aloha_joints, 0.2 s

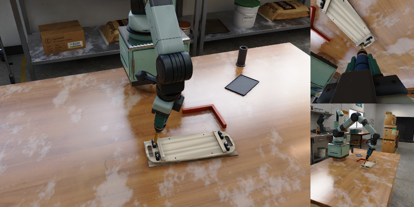R joints 17 49 13 86 -14 65 -51, 478 -121 944, -32 -2 -95, 75 -61 -25, 36. Camera 1178 -361 1541, -77 24 -59, 30 95 0
[0.303, 0.858, 0.227, 1.497, -0.252, 1.141, -0.895, 0.39]

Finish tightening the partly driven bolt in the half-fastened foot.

[0.329, 0.805, 0.239, 1.574, -0.242, 1.043, -0.898, 0.28]
